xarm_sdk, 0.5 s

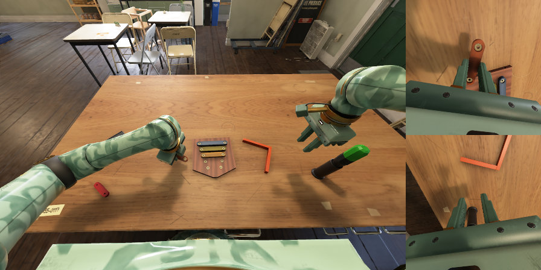R 399 -337 183, 0 0 -100, 100 4 0, 29. L 427 102 67, 20 1 -98, 91 -37 19, 20. Base. Camera 162 -1 552, 60 -1 -80, -1 -100 0
right.set_servo_cartesian([398.9, -337.5, 182.9, 180.0, -0.2, 92.2])
right.set_gripper_position(226)
left.set_servo_cartesian([427.4, 101.9, 66.5, 169.2, -4.8, 68.6])
left.set_gripper_position(156)
base.move(0.0, 0.0, 0.0)

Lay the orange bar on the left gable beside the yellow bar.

right.set_servo_cartesian([398.9, -337.3, 183.1, 180.0, -0.2, 92.2])
left.set_servo_cartesian([421.1, -14.0, 69.1, 164.8, -1.5, 86.2])
left.set_gripper_position(126)
